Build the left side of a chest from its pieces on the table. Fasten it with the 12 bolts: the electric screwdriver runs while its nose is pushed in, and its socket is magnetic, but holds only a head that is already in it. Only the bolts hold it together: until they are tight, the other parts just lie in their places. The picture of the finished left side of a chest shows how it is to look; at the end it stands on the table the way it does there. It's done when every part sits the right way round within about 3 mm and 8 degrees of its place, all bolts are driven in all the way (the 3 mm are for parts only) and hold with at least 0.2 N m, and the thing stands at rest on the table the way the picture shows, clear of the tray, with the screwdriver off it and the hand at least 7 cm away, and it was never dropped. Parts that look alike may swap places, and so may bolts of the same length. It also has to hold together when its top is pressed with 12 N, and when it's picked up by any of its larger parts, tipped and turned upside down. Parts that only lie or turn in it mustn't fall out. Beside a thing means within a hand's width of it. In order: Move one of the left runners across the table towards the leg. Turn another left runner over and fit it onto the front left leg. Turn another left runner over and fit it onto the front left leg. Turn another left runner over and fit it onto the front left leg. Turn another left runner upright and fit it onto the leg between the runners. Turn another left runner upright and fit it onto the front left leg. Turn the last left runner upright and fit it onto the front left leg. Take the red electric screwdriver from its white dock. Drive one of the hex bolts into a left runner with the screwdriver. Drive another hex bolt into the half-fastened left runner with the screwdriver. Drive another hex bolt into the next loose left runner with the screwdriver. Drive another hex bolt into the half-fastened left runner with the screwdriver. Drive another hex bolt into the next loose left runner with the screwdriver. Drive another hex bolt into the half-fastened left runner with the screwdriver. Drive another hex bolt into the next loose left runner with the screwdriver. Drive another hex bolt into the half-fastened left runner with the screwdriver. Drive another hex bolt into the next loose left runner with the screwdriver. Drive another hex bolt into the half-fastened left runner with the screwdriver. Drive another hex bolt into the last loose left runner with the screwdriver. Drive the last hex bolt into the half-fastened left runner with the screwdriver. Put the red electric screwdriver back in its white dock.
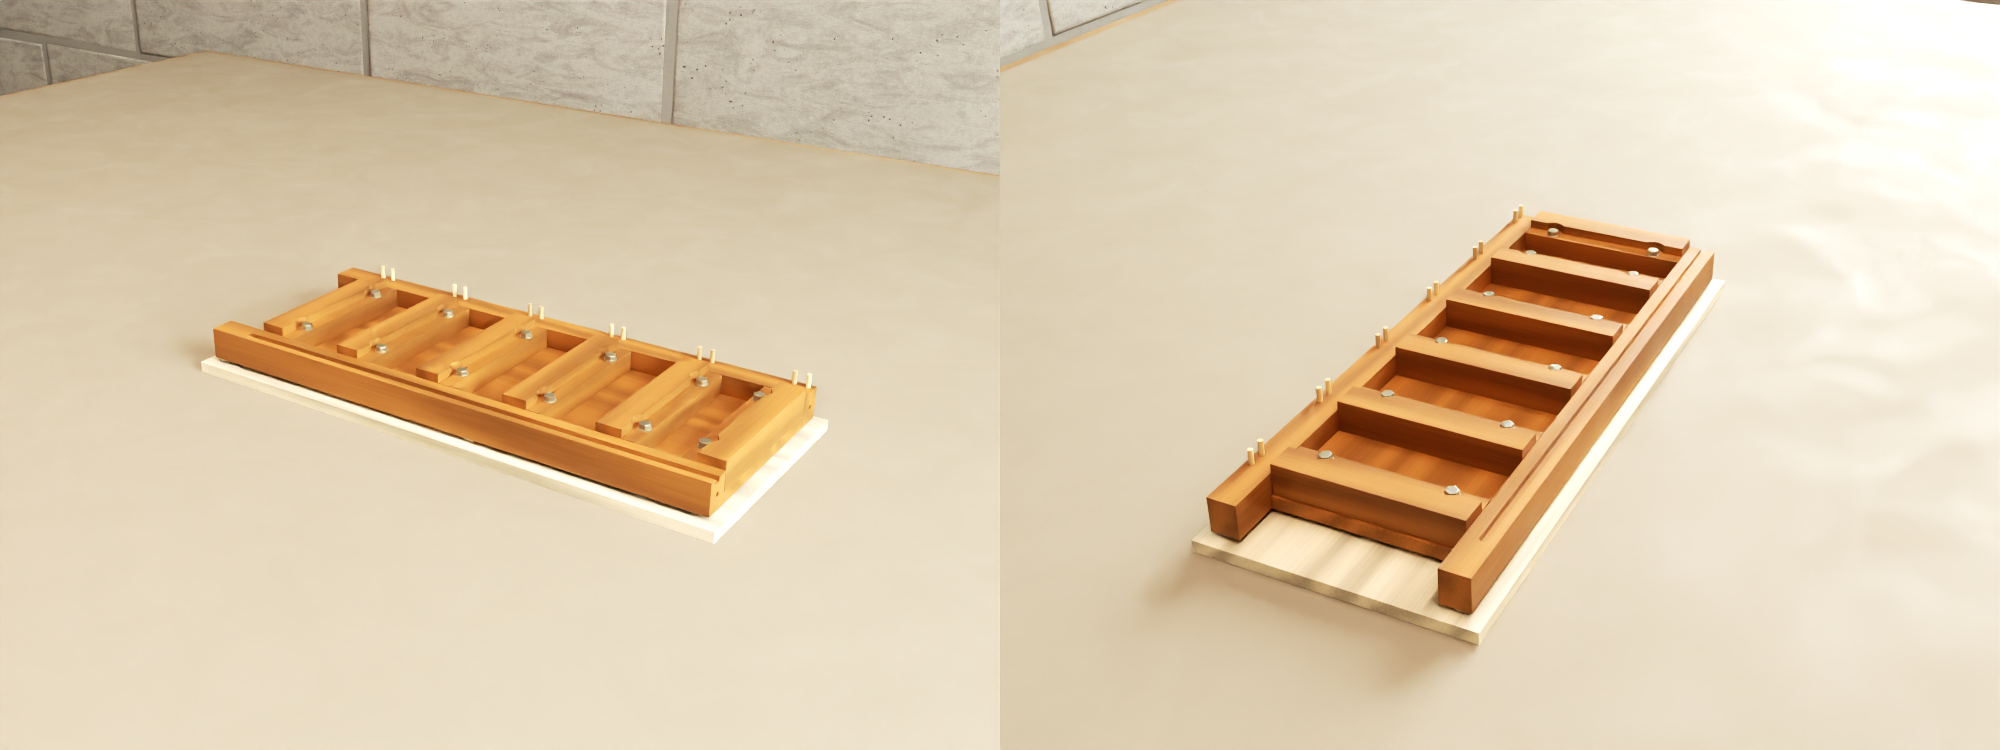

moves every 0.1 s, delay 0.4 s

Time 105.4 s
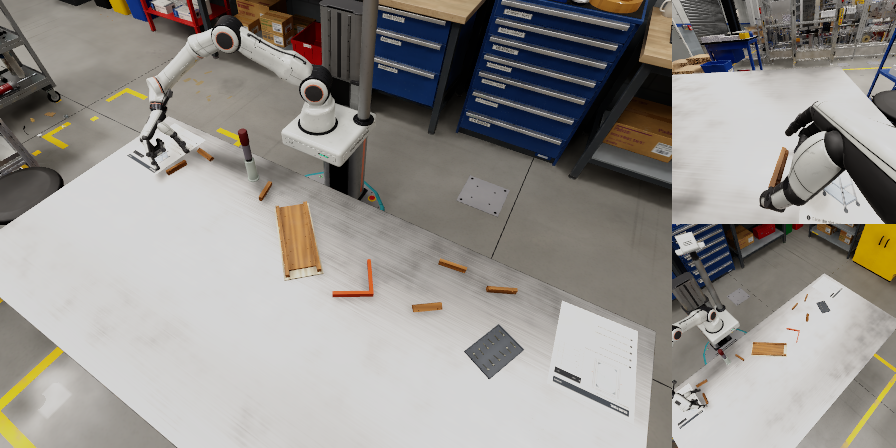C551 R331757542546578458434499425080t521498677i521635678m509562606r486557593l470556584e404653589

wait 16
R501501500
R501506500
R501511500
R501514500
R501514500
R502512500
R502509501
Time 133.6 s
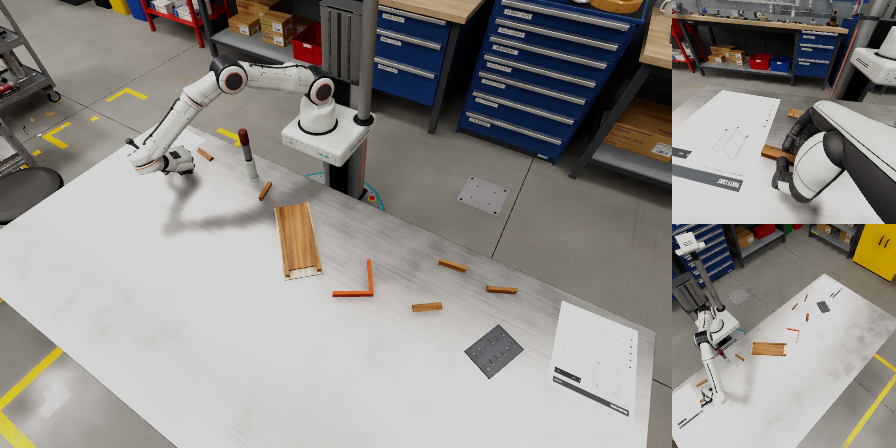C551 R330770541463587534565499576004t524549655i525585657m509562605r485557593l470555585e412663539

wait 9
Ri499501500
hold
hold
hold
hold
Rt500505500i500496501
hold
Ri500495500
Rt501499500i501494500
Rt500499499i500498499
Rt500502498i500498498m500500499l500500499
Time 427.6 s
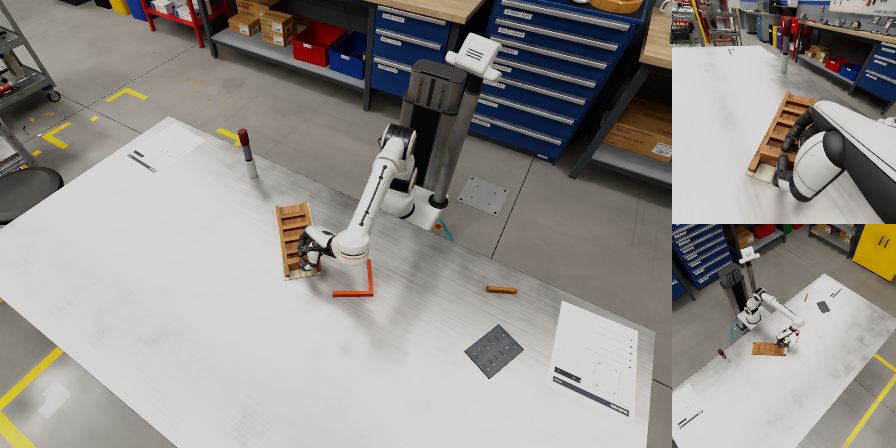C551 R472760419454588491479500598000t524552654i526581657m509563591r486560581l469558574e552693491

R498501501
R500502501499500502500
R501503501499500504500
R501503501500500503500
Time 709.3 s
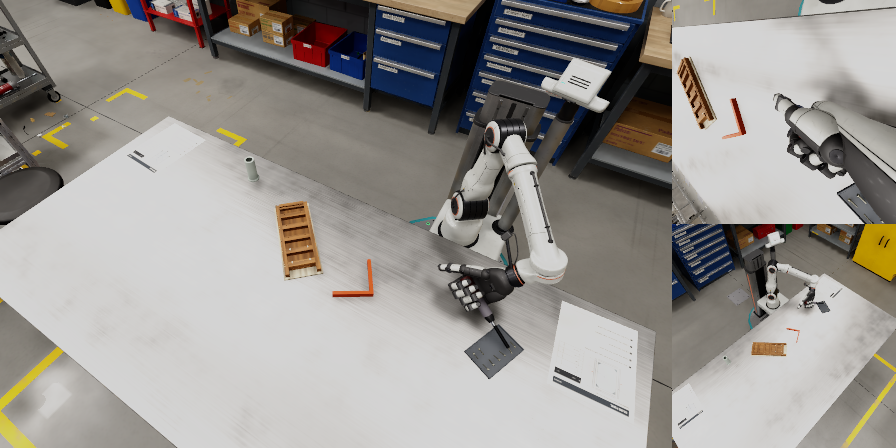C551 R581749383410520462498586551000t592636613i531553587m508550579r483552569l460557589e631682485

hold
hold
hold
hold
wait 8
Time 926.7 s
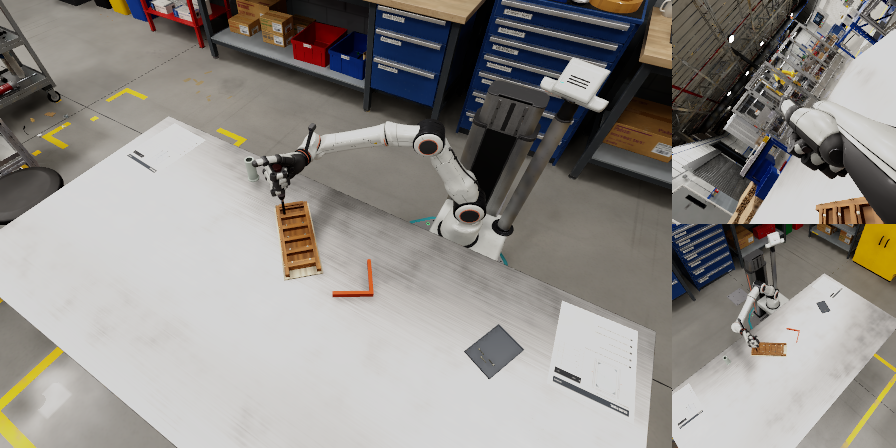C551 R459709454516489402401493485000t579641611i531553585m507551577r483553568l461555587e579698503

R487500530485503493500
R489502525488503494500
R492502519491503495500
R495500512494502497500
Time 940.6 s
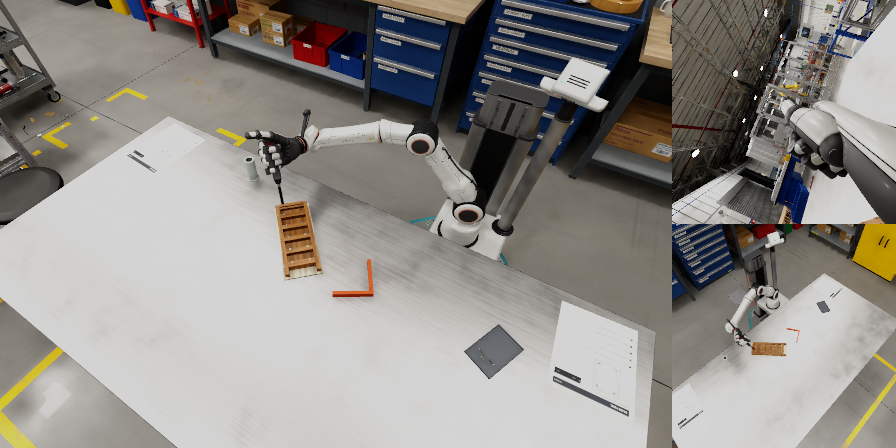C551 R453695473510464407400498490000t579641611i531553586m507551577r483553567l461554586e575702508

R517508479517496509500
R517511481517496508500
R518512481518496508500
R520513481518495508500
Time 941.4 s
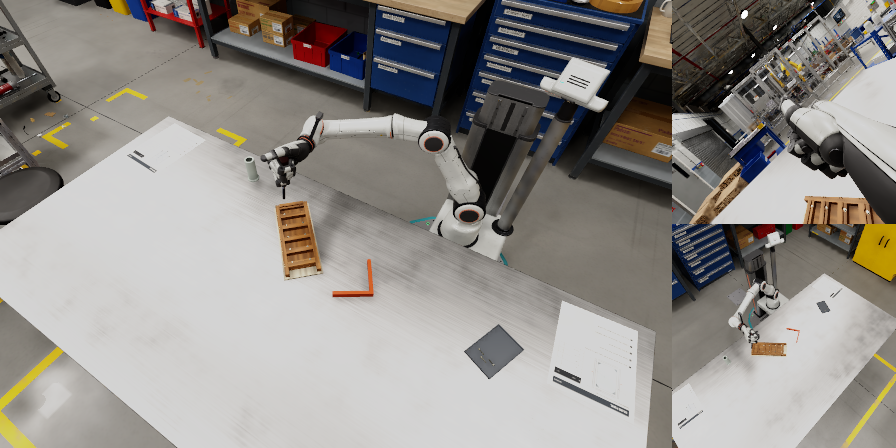C551 R468706453522516404404483476000t579641611i531553586m507551577r483553567l461554586e583695503

R542502472509492503500
R542503473509492503500
R543504474508491503500
R544504474508491504500
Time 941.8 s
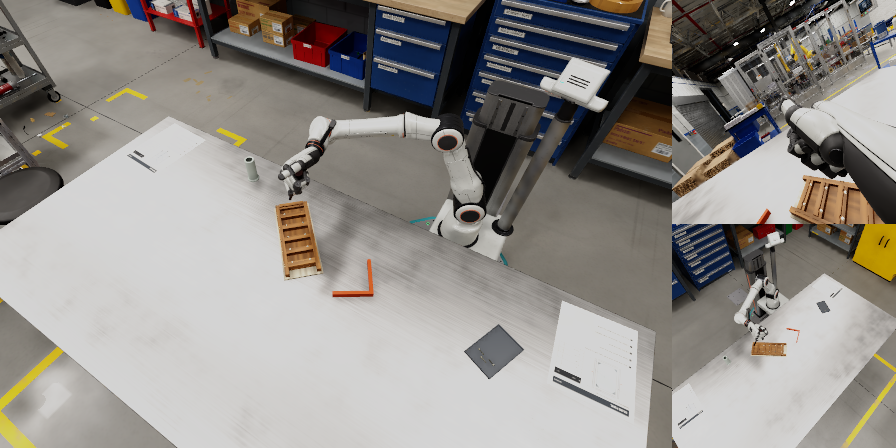C551 R483712442528535410409481464000t579641611i531553586m507551577r483553567l461554586e592690499

R545504474508491504500
R545503475508490504500
R545504475508489505500
R545505477507489506500
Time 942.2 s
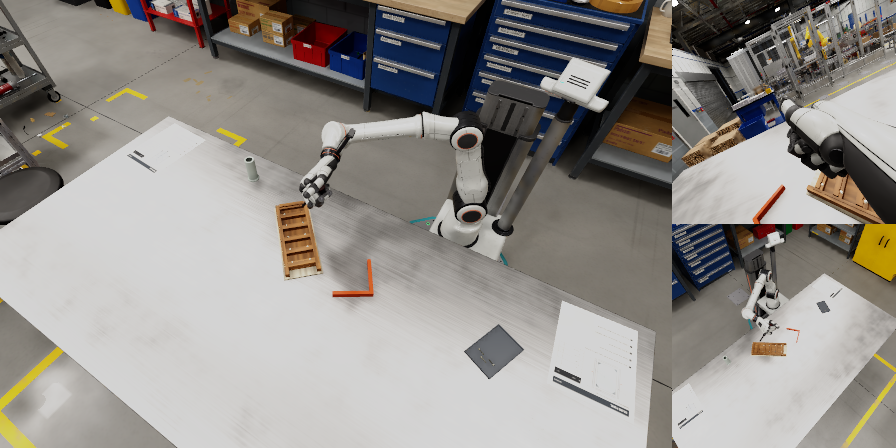C551 R502715430536545418414482452000t579641611i531553586m507551577r483553567l461554586e604685495

R547507480508489506500
R548509483509489507500
R546511487509488508500
R540514493510488509500
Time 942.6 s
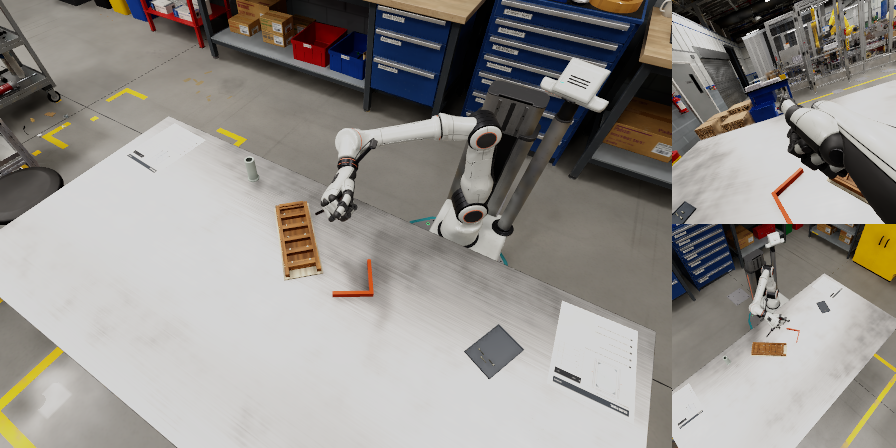C551 R522718419543555429423482439000t579641611i531553586m507551577r483553567l461554586e616682492

R536516497511487510500
R533517498511487511500
R532518499510487511500
R531517501510487510500
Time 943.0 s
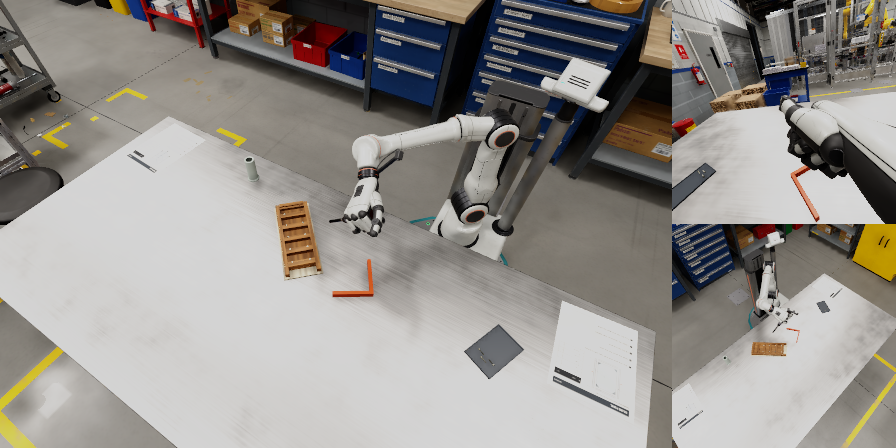C551 R542724413547568444436483425000t579641611i531553586m507551577r483553568l461554586e628681493

R529516503510487510500
R526514503509487511500
R524514504509487511500
R523514505509487510500
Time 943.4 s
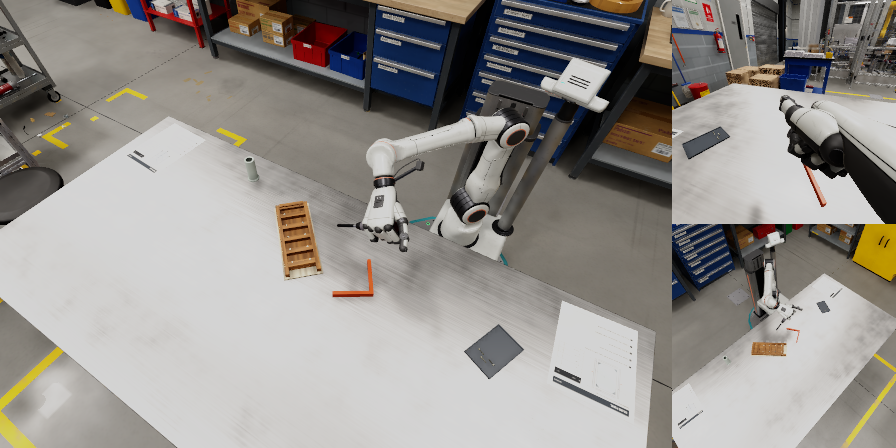C551 R557734414544582464453487413000t579641611i531553586m507551577r483553568l461554586e636682495

R521513506508487510500
R518512507508486511500
R516511508508486511500
R515511508508487510500
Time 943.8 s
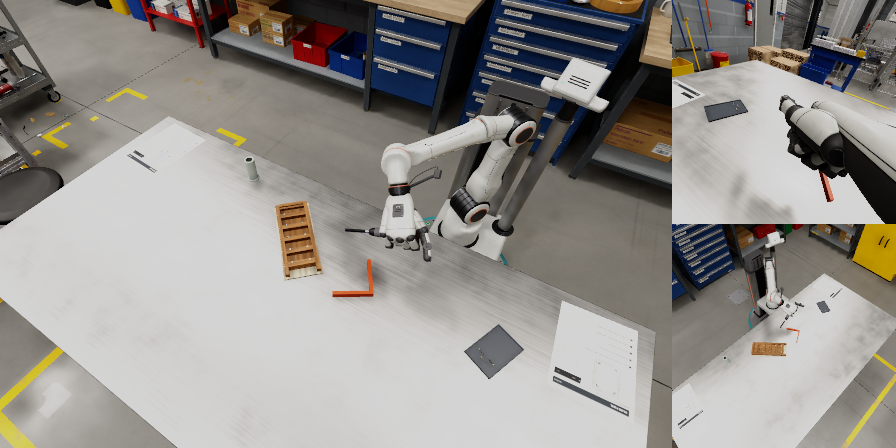C551 R568742417536592484473494404000t579641611i531553586m507551577r483553568l461554586e642682498

R514510508507487510500
R511509508507486510500
R508507507505489508500
R504502504502495504500
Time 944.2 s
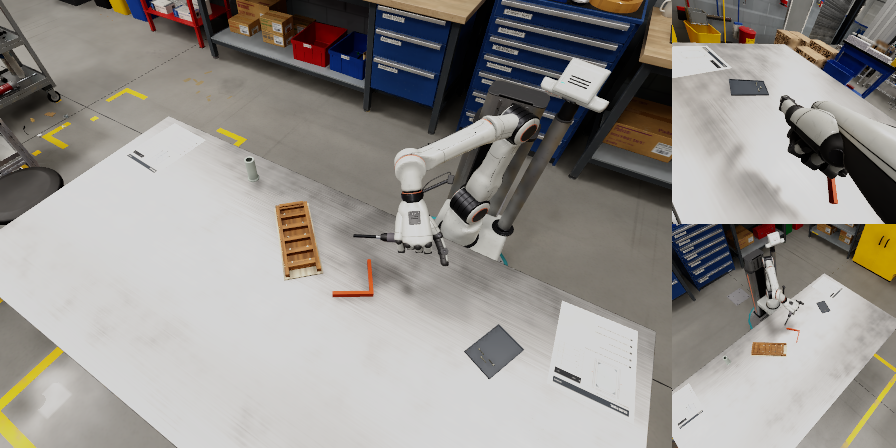C551 R575748421523597501493503400000t579641611i531553586m507551577r483553568l461554586e646683501

hold
R499498500500500500500
hold
R500499500500500501500
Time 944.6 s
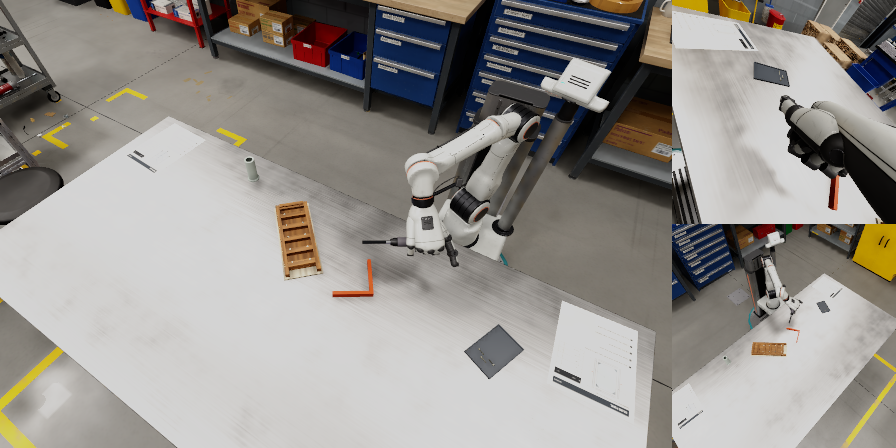C551 R578752425509599513510512401000t579641611i531553586m507551577r483553568l461554586e649684505

R502501502501496504500
R505505505504490508500
R505506507506487511500
R503505507506486512500
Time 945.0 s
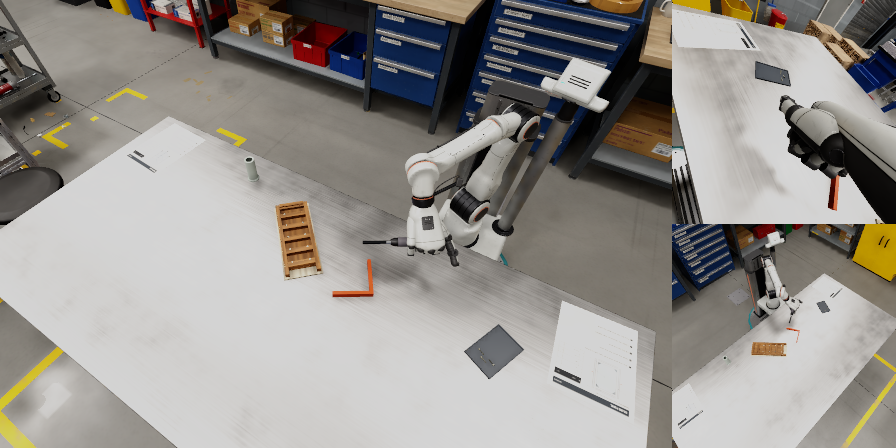C551 R578752425509599513510512401000t579641611i531553586m507551577r483553568l461554586e648684505

R501503507505486511500
R500502507506486510500
R499501506506486510500
R498501504505486510500
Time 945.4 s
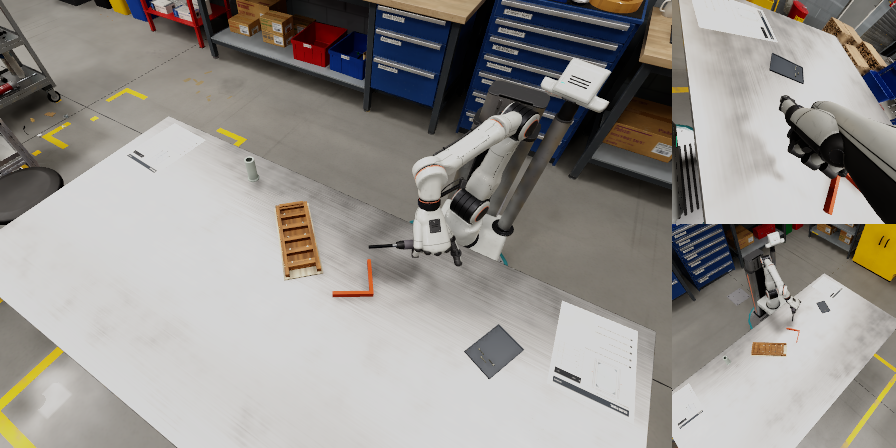C551 R579755428492597521525523406000t579641611i531553586m507551577r483553568l461554586e649685509

R497499502505487510500
R496498501505487510500
R495497500505486511500
R494496500505486510500
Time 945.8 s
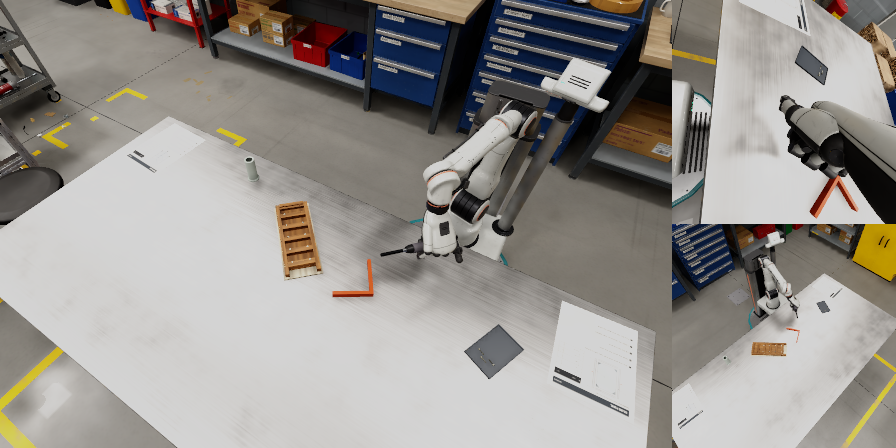C551 R577756431472592526540536416000t579641611i531553586m507551577r483553568l461554586e649685512

R494494497505486509500
R496494493505486509500
R501494487504485509500
R506493480503485508500
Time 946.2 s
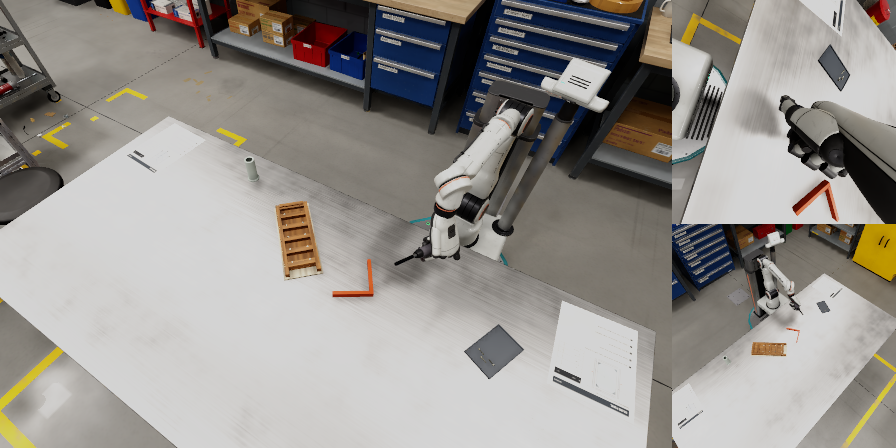C551 R574755431455585526549548427000t579641611i531553586m507551577r483553568l461554586e648686514

R508493475503484507500
R509493473503484506500
R509494472502484506500
R509493470502484506500
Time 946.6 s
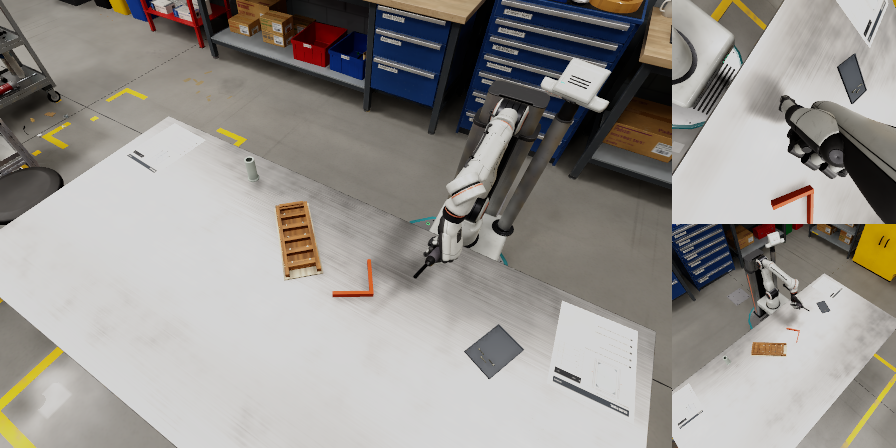C551 R572752425436575520556562446000t579641611i531554586m507551577r483553568l461554586e643685515

R511493467503484506500
R512494465503484506500
R511497466503484507500
R509500469504484508500
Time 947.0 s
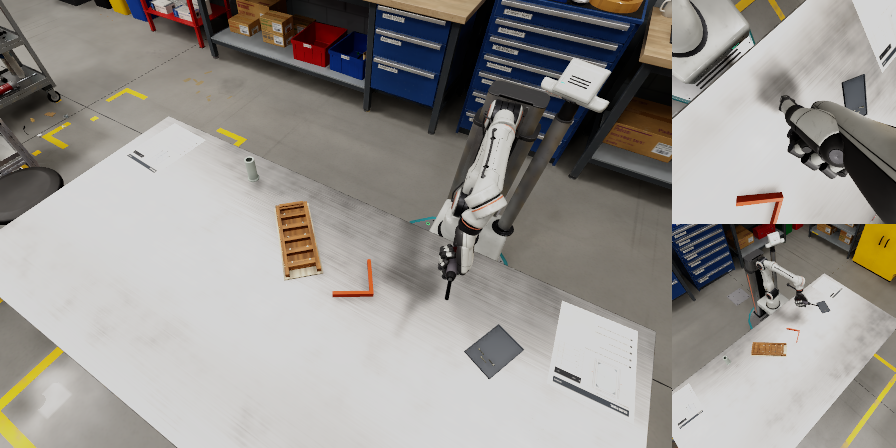C551 R574749413427568508560570462000t579641611i531554586m507551577r483553568l461554586e638684512

R501501477505485509500
R490500486506488510500
R484498492506489511500
R482496494506489511500
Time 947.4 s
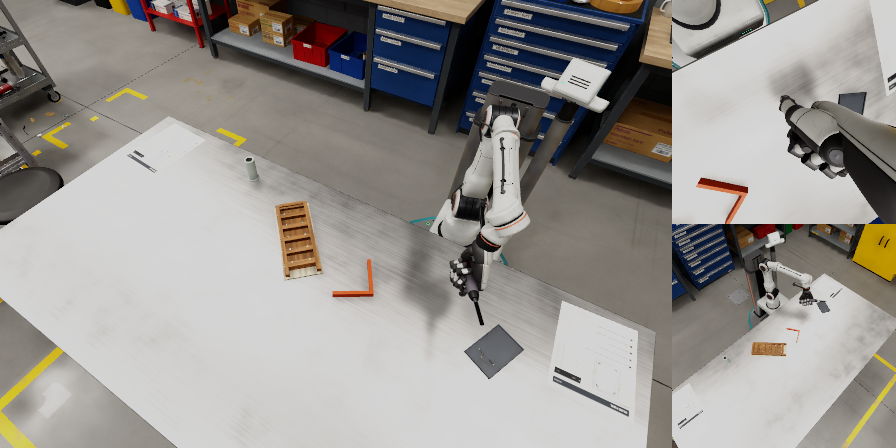C551 R578747397419559495559579482000t579641611i531554586m507551577r483553568l461554586e633682503

R482496495507489511500
R482497495507490512500
R483497494508490512500
R485497493508490511500
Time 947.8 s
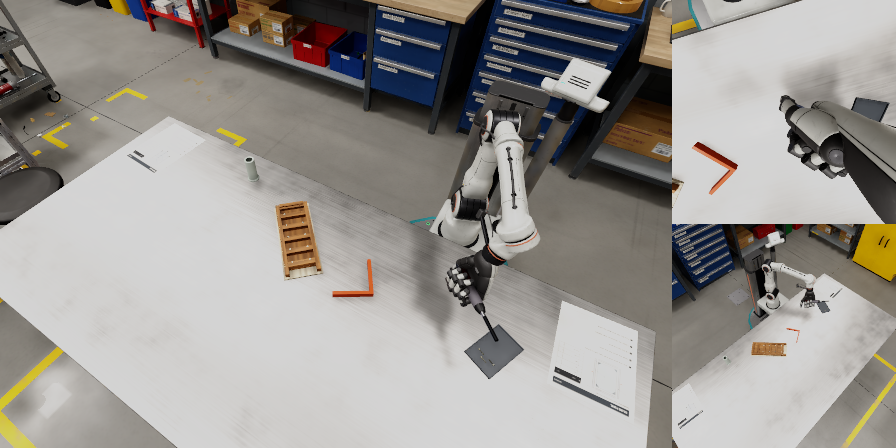C551 R574746390412546484546589502000t579641611i531553586m507551577r483553568l461554586e631681496

R487498492509490511500
R488498491509490511500
R489499490509490510500
R490501489510490509500
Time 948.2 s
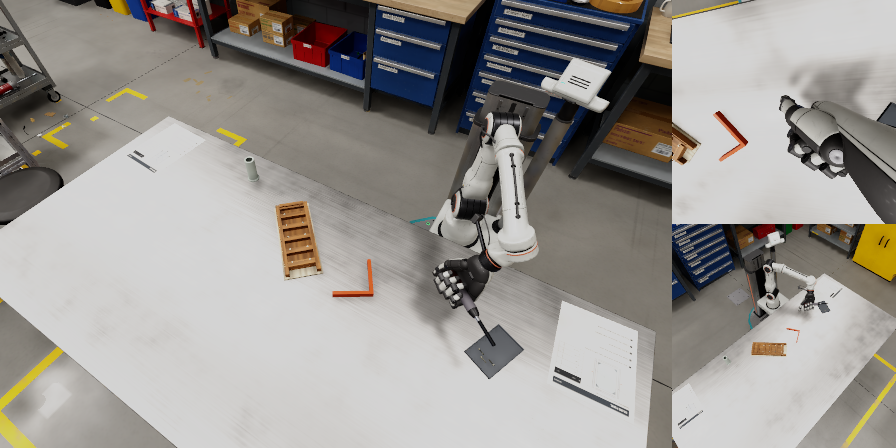C551 R566744386409532475527594520000t579641611i531553586m507551577r483553568l461554586e630681493

R492503490510492508500
R494506492508493506500
R497509494506495504500
R498510498505498502500
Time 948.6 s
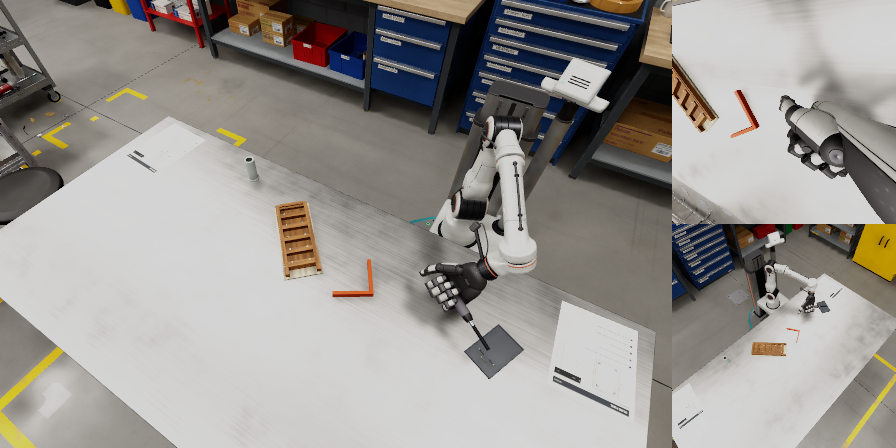C551 R560743380409520463504592539000t579641611i531554586m507551577r483553568l461554586e630682487

R499509500504499500500
R500506501502499498500
hold
R500500501
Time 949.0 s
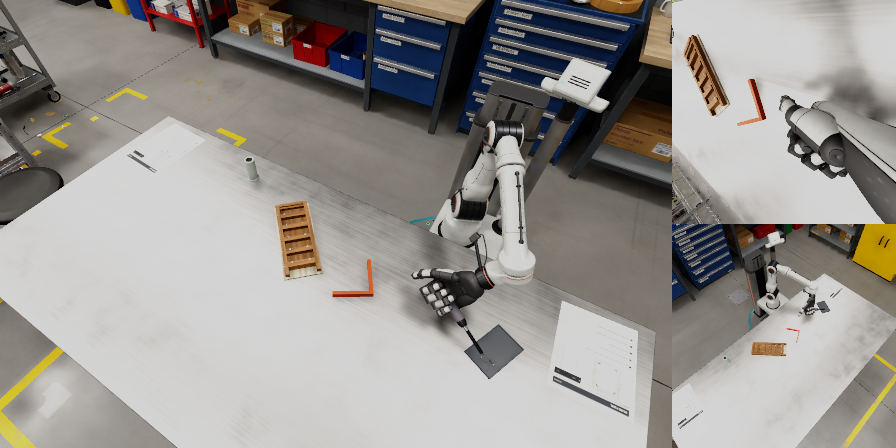C551 R558746376411517458494587548000t579641611i531554586m507551577r483553568l461554586e630682484

R500499501500500498500
hold
hold
hold
hold
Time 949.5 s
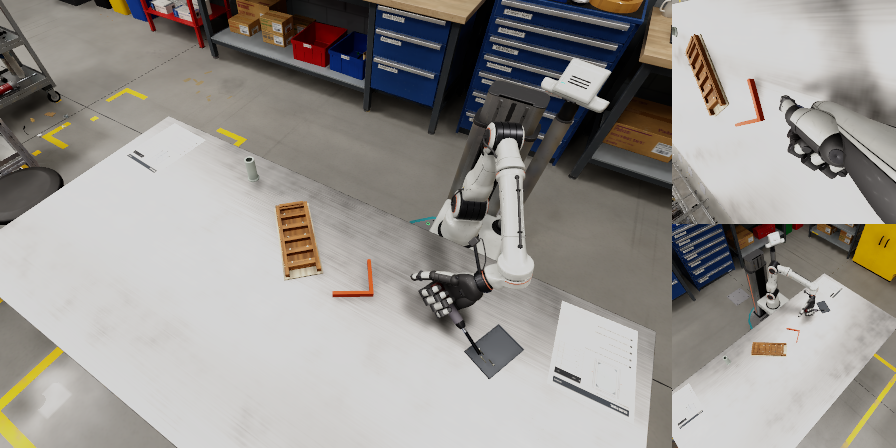C551 R558749376411518458493586551000t579641611i531554586m507551577r483553568l461554586e629682482

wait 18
R500500500
R501501499
R502501498
R502500498
R501500498
R501499499
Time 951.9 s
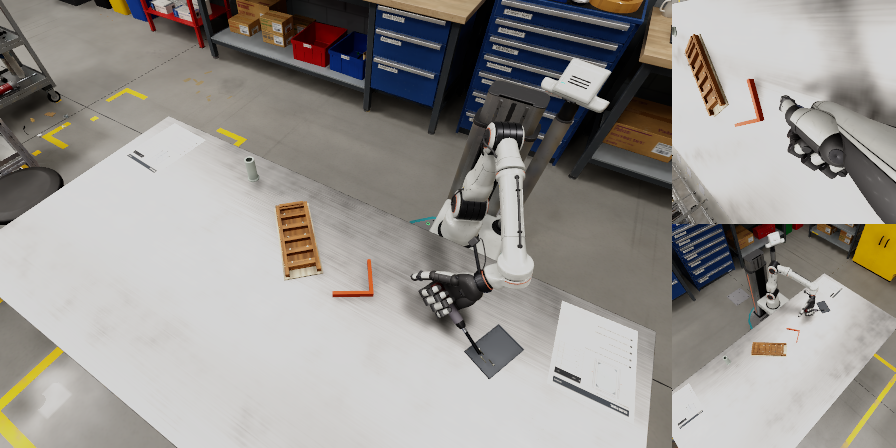C551 R558749376411519458494586551000t579641611i531554586m507551577r483553568l461554586e629682482

R501499499
R501500499
hold
R501500499
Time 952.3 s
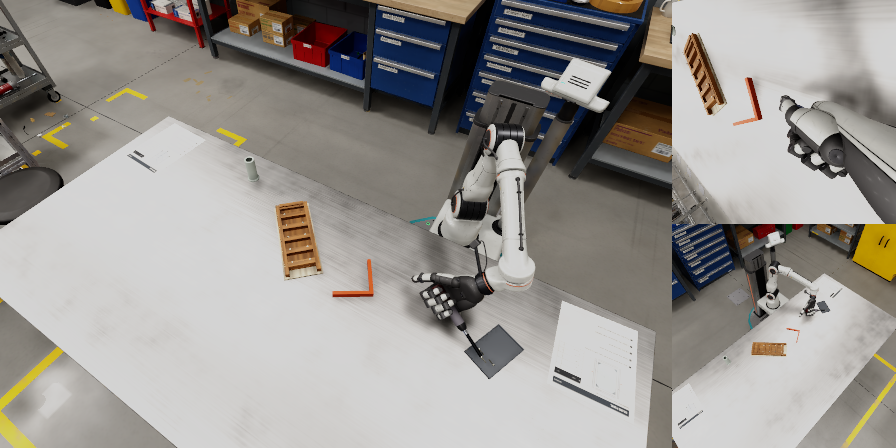C551 R559750375411519458494586551000t579641611i531554586m507551577r483553568l461554586e629682480

hold
R501500500
R501500500
R501500499
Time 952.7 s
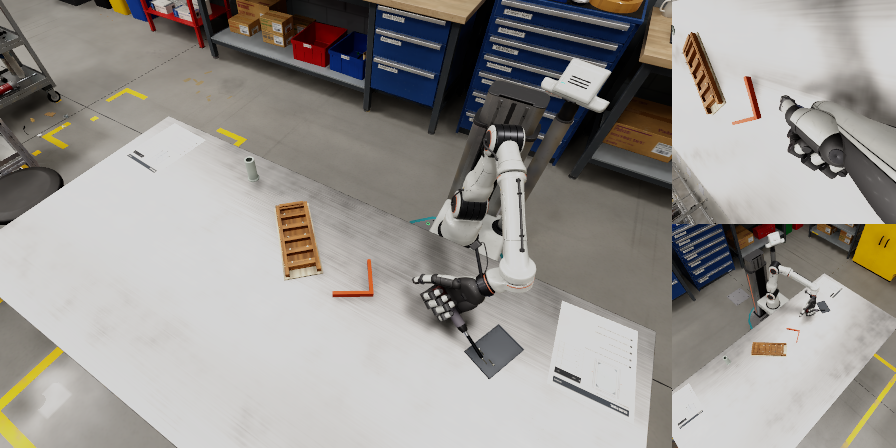C551 R559750374411519458494586551000t579641611i531554586m507551577r483553568l461554586e629682479

R502499497
R503499496
R504499495
R505498494
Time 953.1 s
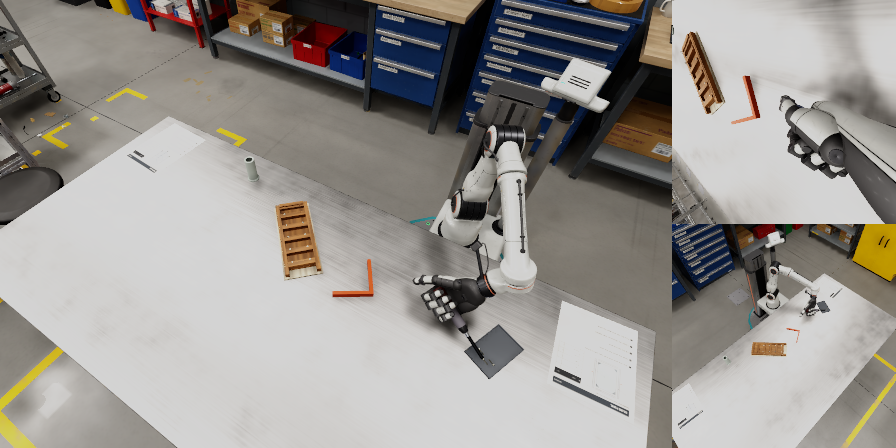C551 R560750373411519458494586551000t579641611i531554586m507551577r483553567l461554586e629682479

R505498494
R504499494
R504499495
R503499497
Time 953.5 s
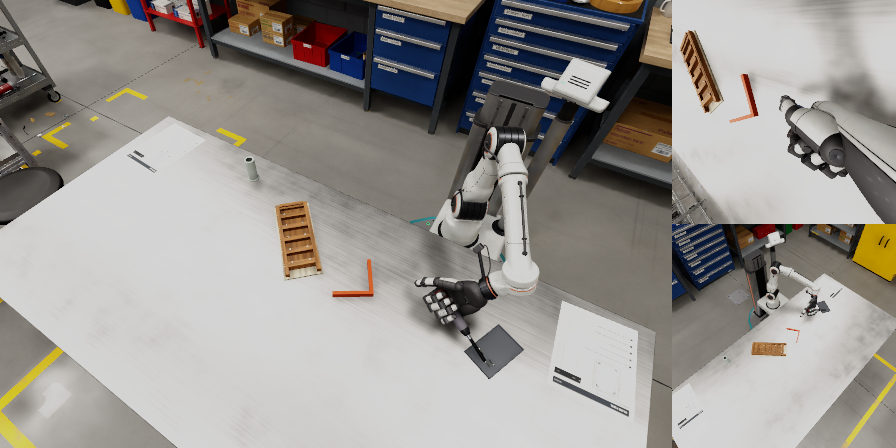C551 R561751371411519458494586551000t579641611i531554586m507551577r483553567l461554586e629683477

R502499499
R501498499
hold
R501499500
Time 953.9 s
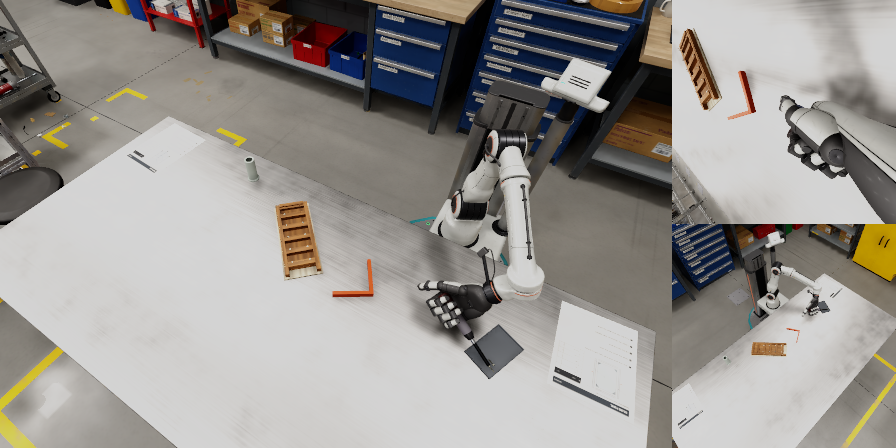C551 R563750368411519458494586551000t579641611i531554586m507551577r483553567l461554586e630683474

hold
hold
R500498500
R500497500
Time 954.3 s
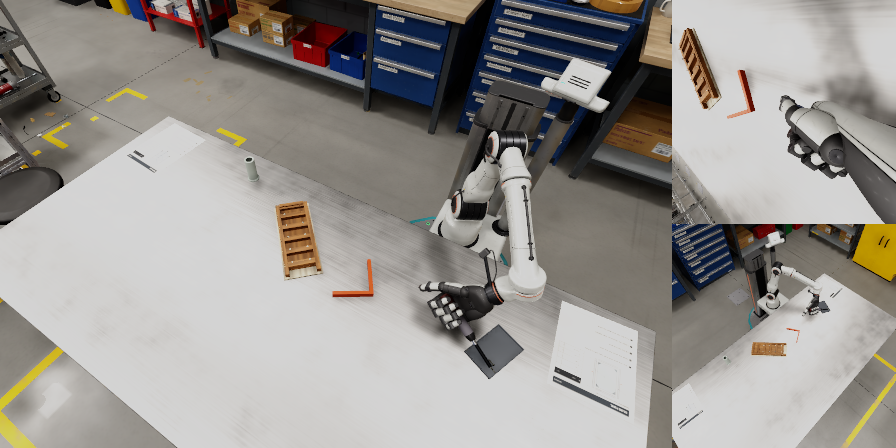C551 R564750368411519458494586551000t579641611i531554586m507551577r483553568l461554586e630683474

R501497500
R501497500
hold
R500498501
R500498502
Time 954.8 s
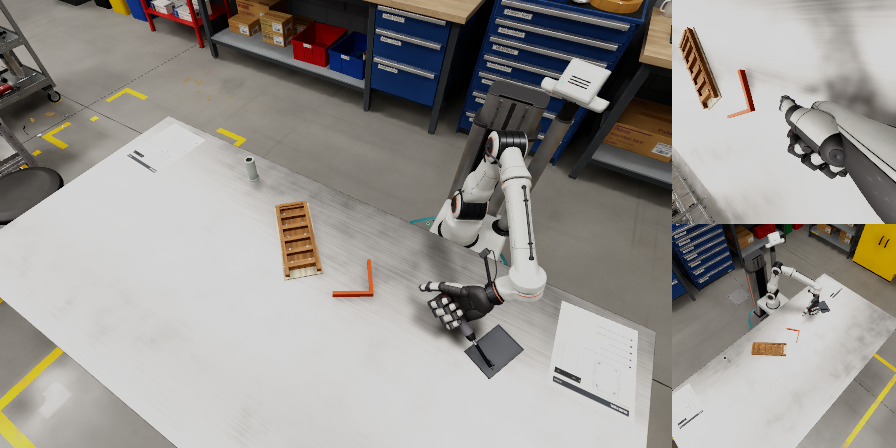C551 R564750367411519458494586551000t579641611i531554586m507551577r483553568l461554586e630683474

R499498503
R498498504
R497498505
R497498504
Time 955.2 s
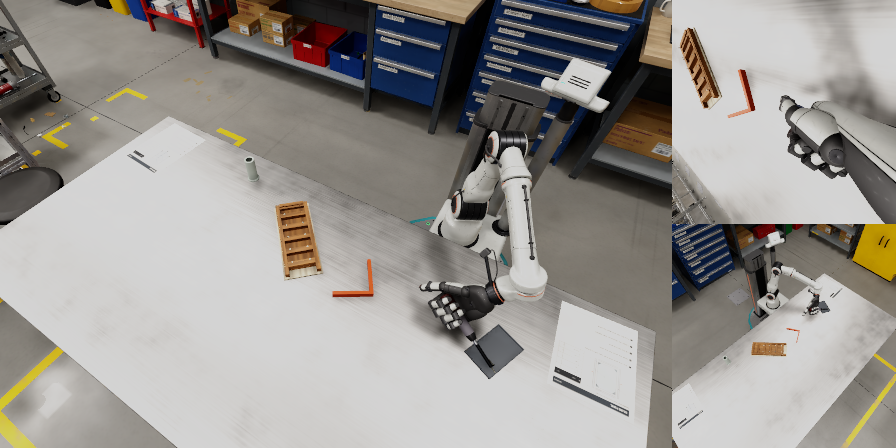C551 R564749367411519458494586551000t579641611i531554586m507551577r483553568l461554586e630683474

R498498504
hold
hold
hold
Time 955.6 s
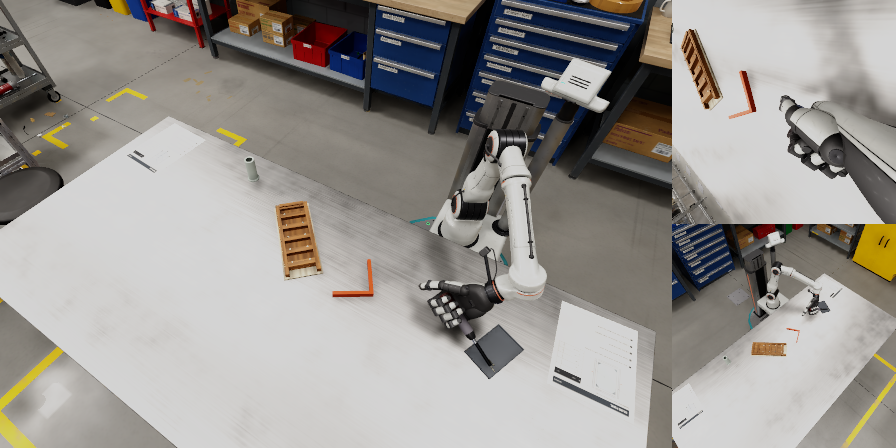C551 R564749368411519458494586551000t579641611i531554586m507551577r483553568l461554586e630683475

R499499501
hold
hold
hold
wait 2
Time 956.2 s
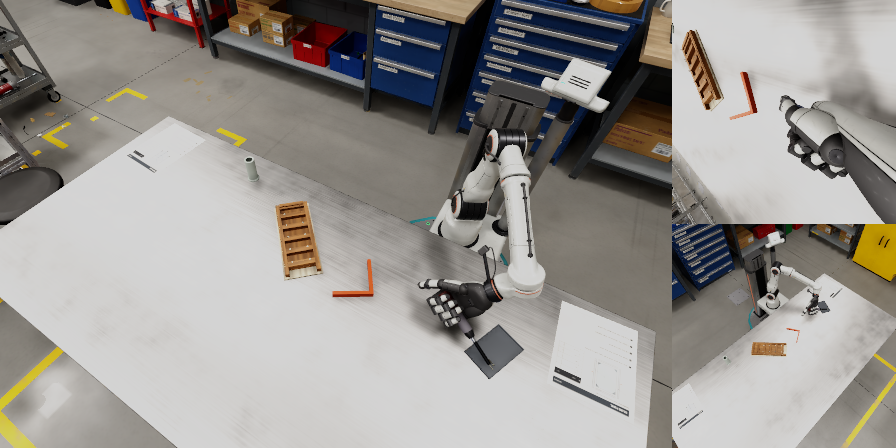C551 R563749369411519458494586551000t579641611i531554586m507551577r483553568l461554586e630683475

hold
hold
hold
hold
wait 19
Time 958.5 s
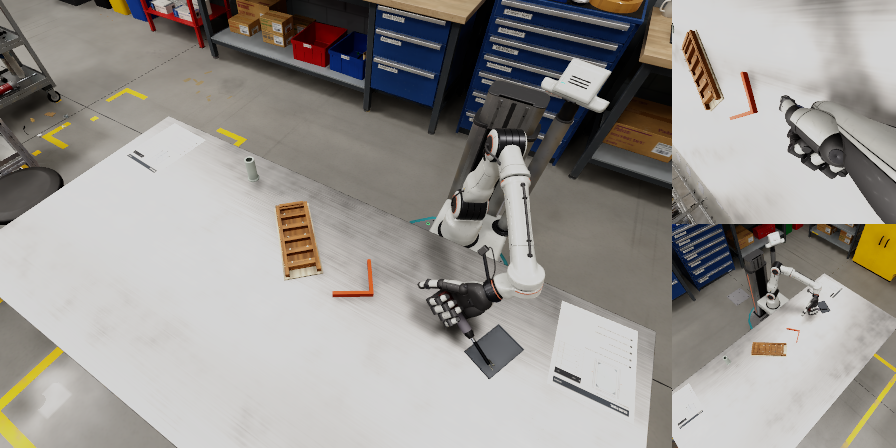C551 R563749369411519458494586551000t579641611i531554586m507551577r483553568l461554586e630683475

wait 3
R500498501
R499492500499500499500
R497483499497499500500
R493476497497496503500
R491473494498494506500
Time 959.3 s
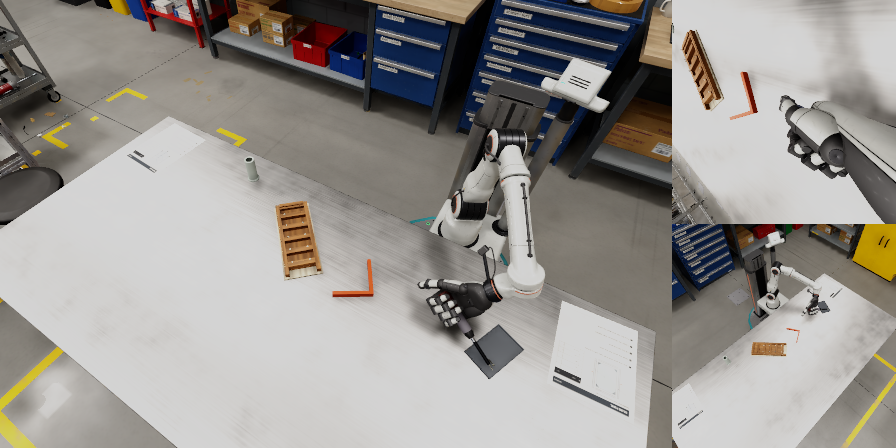C551 R563749369411519458494586551000t579641611i531554586m507551577r483553568l461554586e630683475

R490472492499492509500
R489472492500492510500
R485472499501493510500
R480471507501494510500
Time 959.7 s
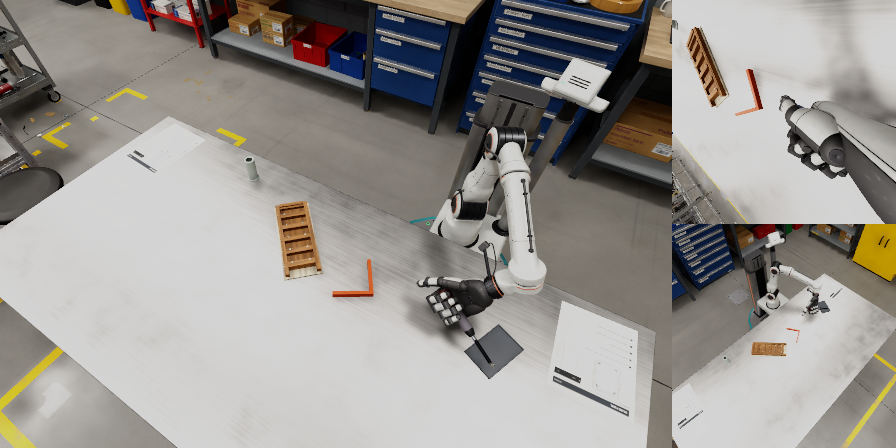C551 R562743368412515455490587548000t579641611i531554586m507551577r483553568l461554586e630683478

R475477521500498508500
R472485533500503505500
R470491539501505503500
R468492541501506502500
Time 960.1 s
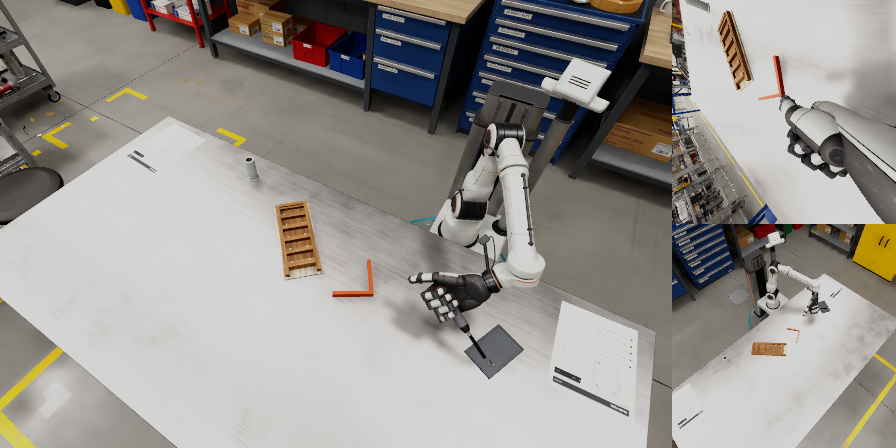C551 R557730364416502445471584547000t579641611i531554586m507551577r483553568l461554586e630682482

R469493542501507502500
R470493541501508502500
R470492541501509502500
R469490542502509502500
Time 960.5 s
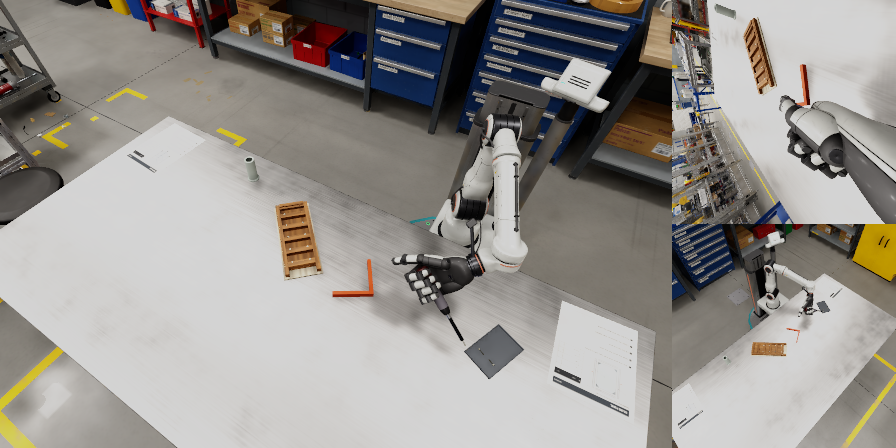C551 R545722376416494446463579548000t579641611i531554586m507551577r483553568l461554586e630681492

R468487540503507504500
R467484538504506506500
R468482537506506507500
R469481537507506507500
